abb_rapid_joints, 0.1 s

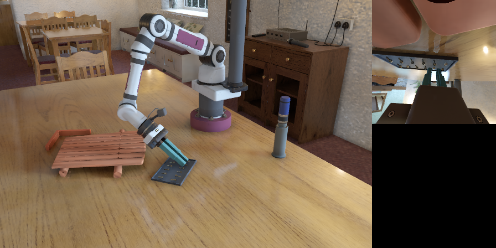R joints -14 58 103 33 73 -1, 256 239 19, -51 60 -61, -77 -64 0, 11. Camera 664 1038 550, -43 -81 -41, -88 47 -1
MoveAbsJ [-13.5,58.0,102.9,32.7,73.3,-1.0], vmax, fine, tool0;
g_MoveTo 11.0;

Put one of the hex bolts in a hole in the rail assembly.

MoveAbsJ [-13.7,58.3,103.0,33.0,73.0,-1.2], vmax, fine, tool0;
